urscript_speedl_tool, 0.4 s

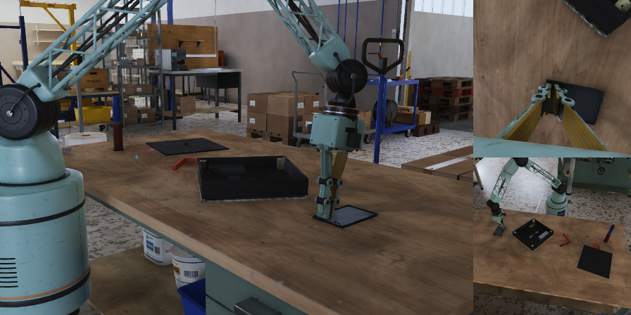R 230 394 1145, -13 99 -12, 74 17 65, 6. Base. Camera 419, 0 22 98, 100 0 0

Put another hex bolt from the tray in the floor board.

speedl(in_tool([0.013, -0.009, -0.068, -0.01, 0.01, 0.02]), a=5)
rq_move(255)
set_base([0.000, 0.000, 0.000])
